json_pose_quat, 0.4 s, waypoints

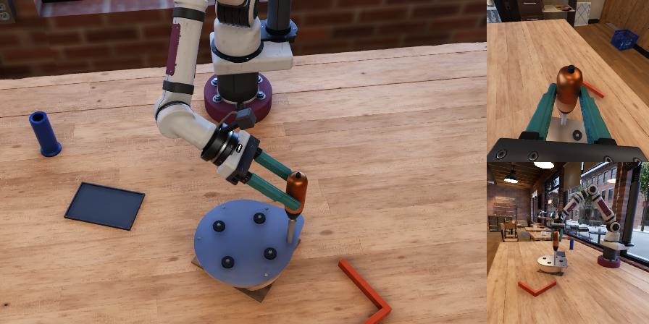R 455 46 217, 37 79 -49, 91 -43 1, 35. Camera 985 -111 954, -64 8 -77, 12 99 0
{"arm": {"position": [0.455, 0.046, 0.217], "rotation": [0.268, -0.728, -0.464, -0.428], "gripper": 0.035}}

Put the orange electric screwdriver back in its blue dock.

{"arm": {"position": [0.452, 0.042, 0.233], "rotation": [0.265, -0.731, -0.460, -0.429], "gripper": 0.025}}
